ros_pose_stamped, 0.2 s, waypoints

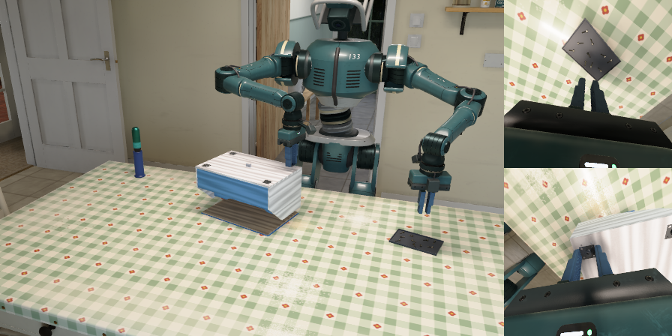R 437 -87 207, -1 0 -100, 96 -28 -1, 26. L 518 353 135, 0 -2 -100, -28 96 -2, 12. Base. Camera 1869 270 757, -88 -31 -36, -33 94 0
right_pose: {position: {x: 0.4369, y: -0.0868, z: 0.2072}, orientation: {x: -0.800, y: -0.600, z: 0.001, w: 0.003}}
right_gripper: {position: 0.0256}
left_pose: {position: {x: 0.5179, y: 0.3534, z: 0.1352}, orientation: {x: 0.139, y: -0.990, z: 0.011, w: 0.003}}
left_gripper: {position: 0.0119}
base: {forward: 0.0000, left: 0.0000, turn_left: 0.000}

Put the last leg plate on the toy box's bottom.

right_pose: {position: {x: 0.4366, y: -0.0864, z: 0.2060}, orientation: {x: -0.800, y: -0.601, z: 0.001, w: 0.004}}
right_gripper: {position: 0.0239}
left_pose: {position: {x: 0.5189, y: 0.3550, z: 0.1335}, orientation: {x: 0.133, y: -0.991, z: 0.001, w: 0.000}}
base: {forward: 0.0000, left: -0.0001, turn_left: 0.000}
